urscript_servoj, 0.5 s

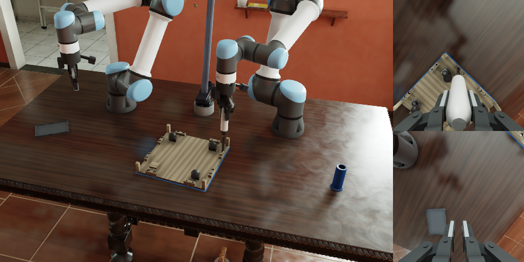R joints -34 -29 122 93 90 26, 371 -466 276, 1 0 -100, 87 50 1, 11. L joints 22 -16 123 107 90 -30, 344 165 217, 0 1 -100, 79 62 1, 30. Camera 1724 401 1075, -80 -20 -56, -25 97 1
servoj([-0.5868, -0.5120, 2.1284, 1.6207, 1.5682, 0.4607]) # right
rq_move(221) # right
servoj([0.3780, -0.2780, 2.1461, 1.8680, 1.5790, -0.5252]) # left
rq_move(166) # left

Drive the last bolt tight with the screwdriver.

servoj([0.3763, -0.2733, 2.1516, 1.8779, 1.5790, -0.5269]) # left
rq_move(193) # left
